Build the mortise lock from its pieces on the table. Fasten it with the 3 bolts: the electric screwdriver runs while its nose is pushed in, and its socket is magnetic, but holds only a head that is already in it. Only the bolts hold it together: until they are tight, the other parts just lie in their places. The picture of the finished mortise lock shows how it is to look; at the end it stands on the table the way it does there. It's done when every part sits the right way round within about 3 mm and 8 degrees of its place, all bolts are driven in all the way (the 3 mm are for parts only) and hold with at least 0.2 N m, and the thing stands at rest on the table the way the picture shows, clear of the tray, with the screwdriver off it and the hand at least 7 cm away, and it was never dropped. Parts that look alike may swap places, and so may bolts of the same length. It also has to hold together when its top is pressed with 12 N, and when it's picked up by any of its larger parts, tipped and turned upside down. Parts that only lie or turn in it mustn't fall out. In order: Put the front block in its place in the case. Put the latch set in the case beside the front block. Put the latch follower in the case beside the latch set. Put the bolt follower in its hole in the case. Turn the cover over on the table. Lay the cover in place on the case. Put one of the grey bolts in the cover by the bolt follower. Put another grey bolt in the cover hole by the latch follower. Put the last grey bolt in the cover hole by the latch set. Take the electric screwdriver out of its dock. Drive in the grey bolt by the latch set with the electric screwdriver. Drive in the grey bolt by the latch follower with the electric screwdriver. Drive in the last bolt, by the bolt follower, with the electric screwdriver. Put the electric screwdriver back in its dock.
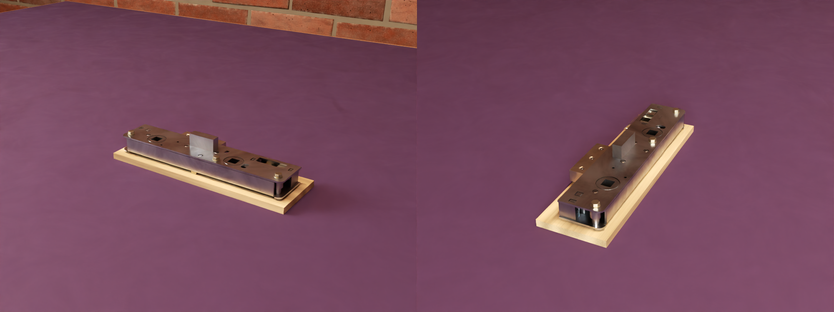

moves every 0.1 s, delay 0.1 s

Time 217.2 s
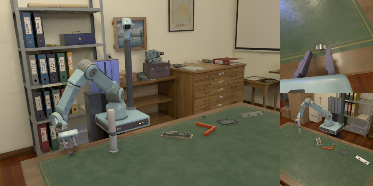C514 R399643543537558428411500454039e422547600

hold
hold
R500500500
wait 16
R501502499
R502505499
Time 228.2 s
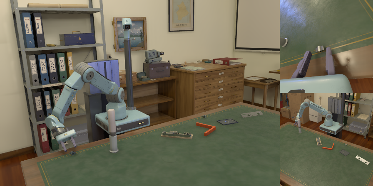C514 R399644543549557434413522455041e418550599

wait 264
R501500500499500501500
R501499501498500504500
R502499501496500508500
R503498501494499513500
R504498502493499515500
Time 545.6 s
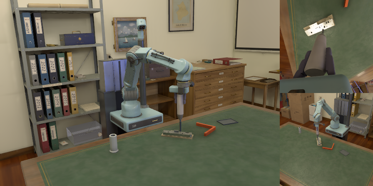C514 R558598582500600501588500453037e492531628

R500502500
R500501500
R500501500
hold
R499500500
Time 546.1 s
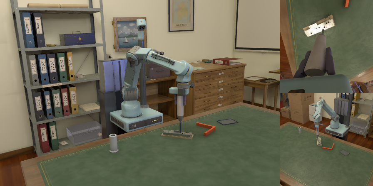C514 R558600582500600501588501453037e493532627

R499499501
R499499502
R499499502
R498499502
hold
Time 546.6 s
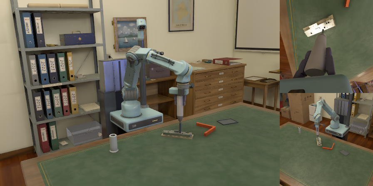C514 R557600583500600500588500453037e492531628

hold
R500499500
R501500500
R501501500
R500502500
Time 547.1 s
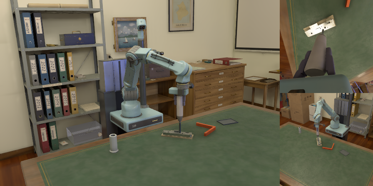C514 R557600583500600501588500453037e492531628

R500503500
hold
R500503500
R500504500
hold
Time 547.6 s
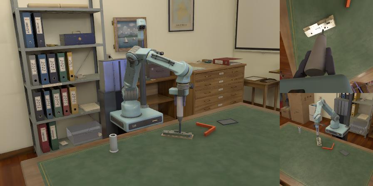C514 R557601583500600501588500453037e492531628

hold
hold
R500503500
hold
hold
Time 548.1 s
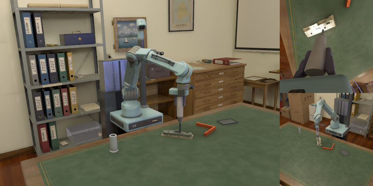C514 R557601583500600501588501453037e492531628

R500503500
hold
hold
R500504500
hold
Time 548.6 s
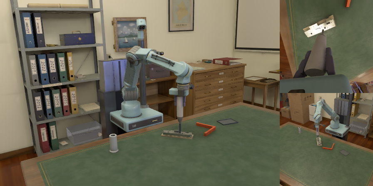C514 R557601583500600501588501453037e492531627

hold
hold
hold
hold
R500504500
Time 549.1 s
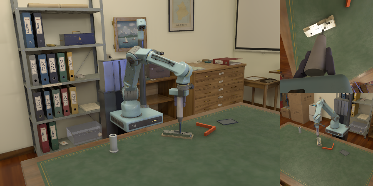C514 R557602583500600501588501453037e492531627

hold
hold
hold
hold
R499503500
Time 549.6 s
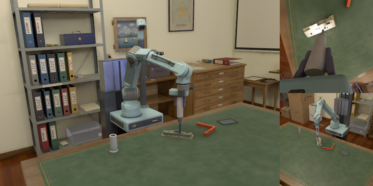C514 R557602583500600501588500453037e492532627

hold
R500503500
hold
hold
hold
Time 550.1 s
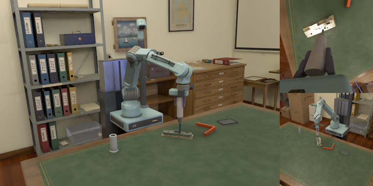C514 R557602583500600501588500453037e492532627

hold
hold
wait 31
R500502500
R499501500
R496500501500500498500
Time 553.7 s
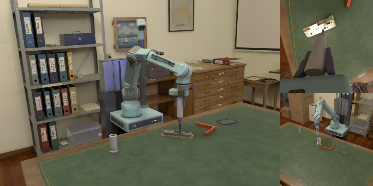C514 R557602583501600501588500453037e492531628

R493499502499500495500
R488499504498500493500
R486500505497500491500
R484500506497500490500
R484501505497500490500
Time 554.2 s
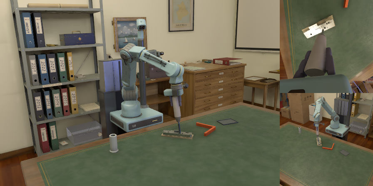C514 R550601585518598495586482453037e480526632

R484502505497500490500
R485503505497500491500e472495509
R485504506496500491500
R486503505497500491500
R489502503498500494500
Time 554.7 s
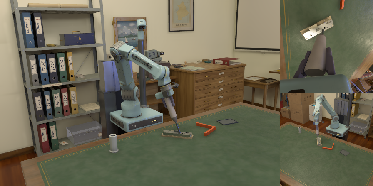C514 R542602588536592489581463454037e464523638

R493502502499500497500
R495499501499500499500
R496495501
R496491501
R496487501501500501500
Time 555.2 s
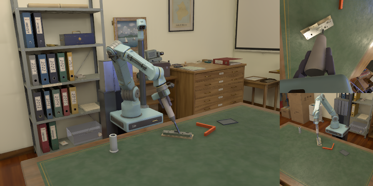C514 R539600589538592488580461455037e461521641

R495486502502500505500
R494487502504500511500
R492489503507500519500
R490490503508500523500
R492492503506500520500
